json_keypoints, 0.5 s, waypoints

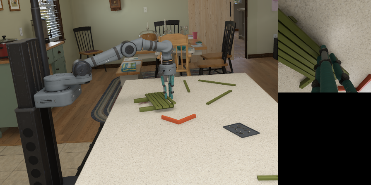R 700 158 52, 0 -5 -100, 96 27 -2, 27. Base. Camera 730 -1781 631, -11 96 -27, 99 9 -8
{"arm": {"points": [701.0, 164.2, 172.3, 677.7, 151.4, 52.9, 723.1, 164.0, 52.0]}, "base": [0.0, 0.0, 0.000]}

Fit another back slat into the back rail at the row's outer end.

{"arm": {"points": [699.7, 165.1, 172.3, 690.2, 156.3, 52.6, 709.5, 161.6, 52.3]}, "base": [0.0, -0.4, 0.000]}
